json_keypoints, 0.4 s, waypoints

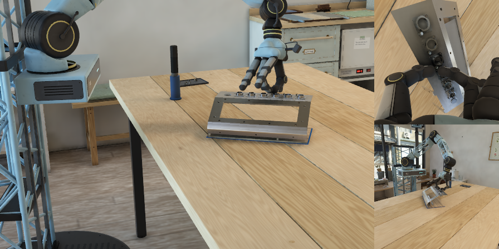R 746 58 119, -7 -33 -94, -67 -68 29, 4, tips 0 -15 158, 30 124 157, 0 13 160, -30 120 161. Camera 408 -1680 579, 3 95 -31, 100 -4 -3
{"arm": {"points": [754.6, 98.4, 232.1, 754.3, 66.6, 115.8, 737.9, 50.0, 122.9], "thumb": [0.0, -15.0, 157.6], "index": [30.3, 123.9, 157.2], "middle": [0.0, 12.6, 159.7], "ring": [-30.3, 120.4, 160.8]}}

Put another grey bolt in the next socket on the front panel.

{"arm": {"points": [756.3, 98.8, 243.6, 756.5, 67.6, 126.9, 737.5, 48.5, 135.4], "thumb": [0.0, -17.0, 157.6], "index": [30.3, 124.2, 157.0], "middle": [0.0, 14.6, 159.7], "ring": [-30.3, 125.9, 156.5]}}
